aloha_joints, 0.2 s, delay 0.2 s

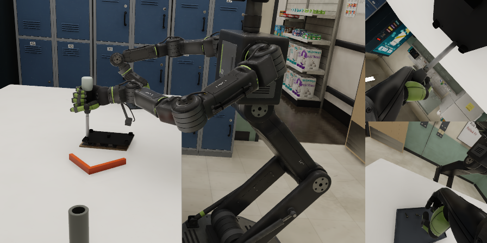R joints 73 61 -87 66 99 -115 -148, 367 -487 41, -11 -14 -98, -91 40 4, 0, tips 17 36 106, 18 59 108, 6 43 75, -10 40 66, -22 39 59. L joints 62 21 -78 90 -16 -60 -11, 664 63 155, 86 51 -6, -49 85 17, 0, tips 35 -65 102, 20 -37 69, 6 -35 69, -9 -31 66, -21 -29 65. Torso joints 347. Base. Camera 553 1269 507, -22 -92 -31, -98 21 7
[1.081, 0.366, -1.368, 1.563, -0.276, -1.042, -0.194, 0.00, 0.035, -0.065, 0.102, 0.020, -0.037, 0.069, 0.006, -0.035, 0.069, -0.009, -0.031, 0.066, -0.021, -0.029, 0.065, 1.282, 1.069, -1.517, 1.144, 1.719, -2.011, -2.576, 0.00, 0.017, 0.036, 0.106, 0.018, 0.059, 0.108, 0.006, 0.043, 0.075, -0.010, 0.040, 0.066, -0.022, 0.039, 0.059, 0.347, 0.000, 0.000, 0.000]

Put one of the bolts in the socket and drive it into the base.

[1.075, 0.370, -1.379, 1.557, -0.296, -1.038, -0.195, 0.00, 0.034, -0.071, 0.098, 0.022, -0.046, 0.056, 0.005, -0.043, 0.057, -0.011, -0.042, 0.050, -0.023, -0.040, 0.046, 1.283, 1.069, -1.517, 1.143, 1.719, -2.012, -2.576, 0.01, 0.018, 0.036, 0.106, 0.018, 0.059, 0.108, 0.006, 0.043, 0.075, -0.010, 0.040, 0.066, -0.021, 0.039, 0.059, 0.347, 0.000, 0.000, 0.000]
